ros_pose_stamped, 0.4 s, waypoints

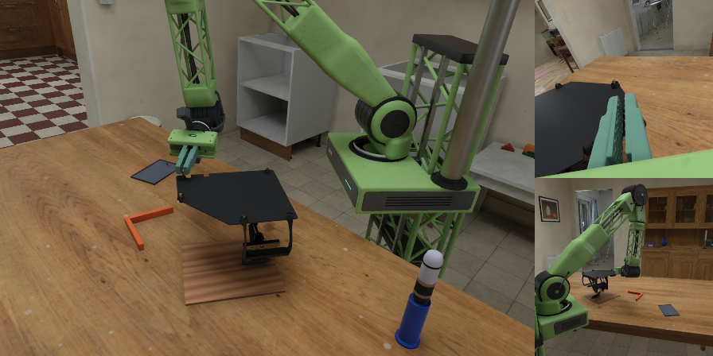R 610 247 221, 18 97 -17, 98 -19 -2, 6. Base. Camera 520 1033 643, -11 -87 -48, -99 10 5
pose: {position: {x: 0.6101, y: 0.2473, z: 0.2210}, orientation: {x: -0.595, y: -0.483, z: -0.490, w: 0.415}}
gripper: {position: 0.0060}
base: {forward: 0.0000, left: 0.0000, turn_left: 0.000}

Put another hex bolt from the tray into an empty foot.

pose: {position: {x: 0.6103, y: 0.2474, z: 0.2165}, orientation: {x: -0.595, y: -0.484, z: -0.490, w: 0.415}}
gripper: {position: 0.0000}
